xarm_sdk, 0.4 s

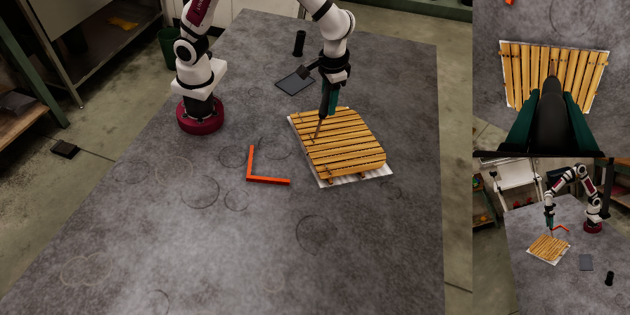R 415 14 193, 15 11 -98, -57 82 0, 34. Camera 403 -648 745, -23 56 -79, 93 38 0
arm.set_servo_cartesian([414.6, 14.3, 192.9, -180.0, 10.6, -145.0])
arm.set_gripper_position(366)

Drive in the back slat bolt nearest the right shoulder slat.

arm.set_servo_cartesian([414.1, 14.5, 175.3, -180.0, 10.7, -145.0])
arm.set_gripper_position(261)
